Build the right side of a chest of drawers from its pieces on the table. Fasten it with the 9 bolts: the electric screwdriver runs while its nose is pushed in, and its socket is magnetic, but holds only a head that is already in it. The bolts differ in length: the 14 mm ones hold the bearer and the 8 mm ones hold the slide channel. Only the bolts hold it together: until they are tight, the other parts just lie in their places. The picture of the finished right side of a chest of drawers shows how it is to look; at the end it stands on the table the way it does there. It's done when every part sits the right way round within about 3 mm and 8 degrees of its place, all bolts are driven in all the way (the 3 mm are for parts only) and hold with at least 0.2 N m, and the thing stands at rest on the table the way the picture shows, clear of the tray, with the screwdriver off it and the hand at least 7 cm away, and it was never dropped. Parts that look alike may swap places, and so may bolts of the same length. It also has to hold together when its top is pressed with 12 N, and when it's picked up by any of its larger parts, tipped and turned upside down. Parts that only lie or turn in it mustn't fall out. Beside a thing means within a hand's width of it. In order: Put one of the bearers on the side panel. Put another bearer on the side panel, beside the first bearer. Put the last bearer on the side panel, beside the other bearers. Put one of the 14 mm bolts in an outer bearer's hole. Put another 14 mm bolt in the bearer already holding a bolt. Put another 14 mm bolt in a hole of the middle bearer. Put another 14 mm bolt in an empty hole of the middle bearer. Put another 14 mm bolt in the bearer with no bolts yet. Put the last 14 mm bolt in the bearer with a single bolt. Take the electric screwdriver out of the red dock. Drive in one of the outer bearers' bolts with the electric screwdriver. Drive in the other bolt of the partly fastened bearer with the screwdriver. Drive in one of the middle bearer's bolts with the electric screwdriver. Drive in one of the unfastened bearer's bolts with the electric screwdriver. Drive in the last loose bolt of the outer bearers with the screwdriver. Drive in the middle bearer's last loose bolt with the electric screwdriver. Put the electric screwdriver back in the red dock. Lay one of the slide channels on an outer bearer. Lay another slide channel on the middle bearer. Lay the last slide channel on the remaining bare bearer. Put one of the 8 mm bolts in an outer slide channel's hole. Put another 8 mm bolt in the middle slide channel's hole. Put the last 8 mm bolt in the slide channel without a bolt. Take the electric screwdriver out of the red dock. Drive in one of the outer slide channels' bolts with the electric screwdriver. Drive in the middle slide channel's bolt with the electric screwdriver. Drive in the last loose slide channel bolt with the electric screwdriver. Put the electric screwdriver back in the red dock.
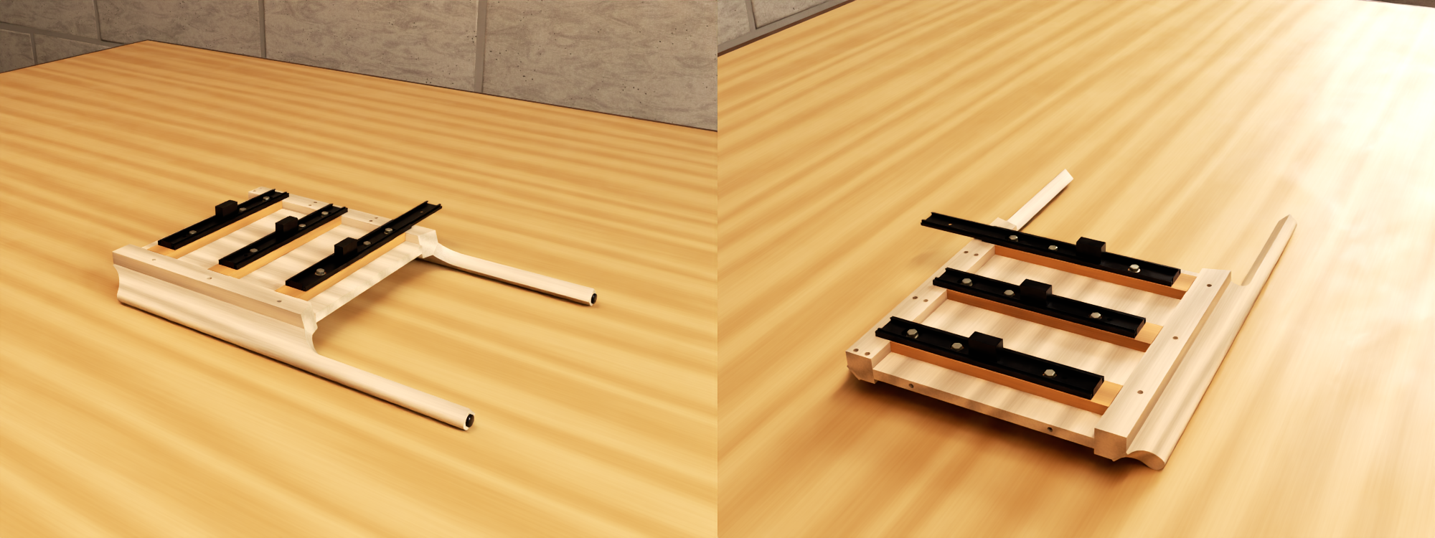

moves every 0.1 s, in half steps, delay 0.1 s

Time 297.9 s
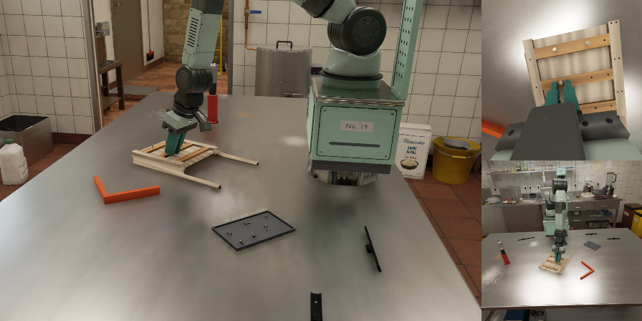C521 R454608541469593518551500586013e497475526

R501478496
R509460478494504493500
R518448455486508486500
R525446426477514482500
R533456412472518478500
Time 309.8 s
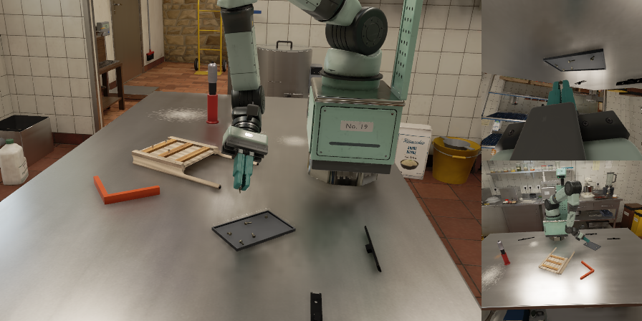C521 R503596465493564423593532518006e505478502

R437470585532498538500
R438476585536496534500
R439482583539496532500
R442486587540494529500
R443488589542492525500
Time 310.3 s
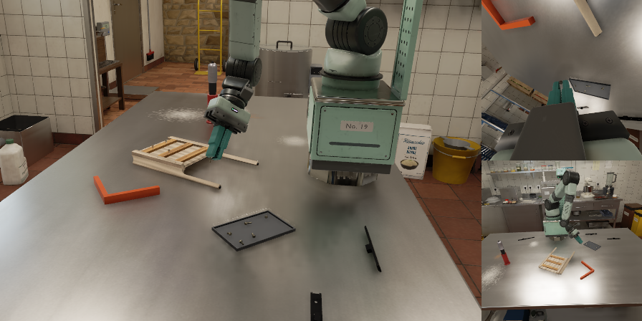C521 R486589487470578444577554534006e514464503

R447492591544492519500
R451498597545490516500
R456506601545490511500
R460510600545490507500
R464516602544488502500
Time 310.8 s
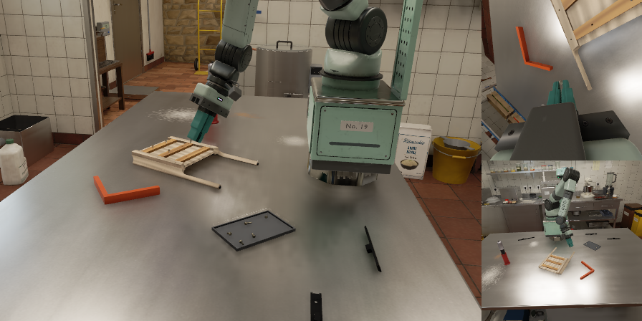C521 R473588512459587473564548560006e518462502

R468520603544486498500
R471526607543486493500
R475530602542488491500
R479536597537488489500
R485538582530490488500
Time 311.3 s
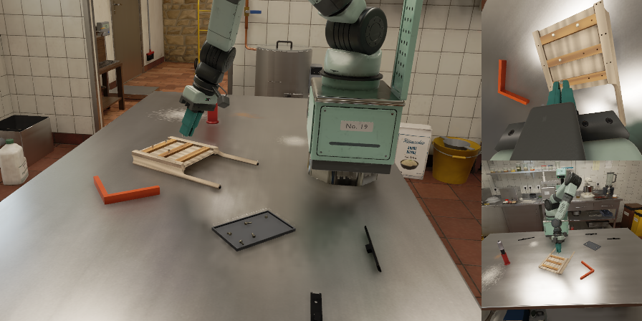C521 R464593539463593504556518581006e511471499

R491532561523492490500
R495522539516496493500
R499510519
hold
hold
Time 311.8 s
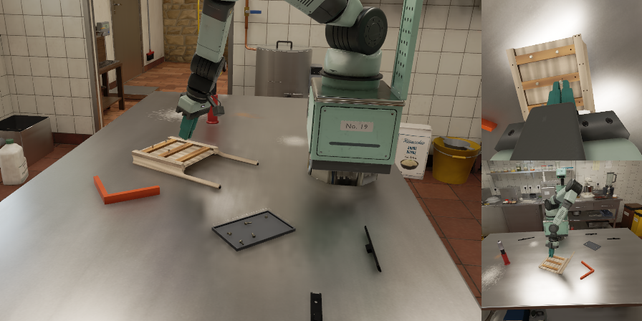C521 R462600554469593519551499586006e504480500

hold
hold
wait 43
R500504500
R498508499
R498512499
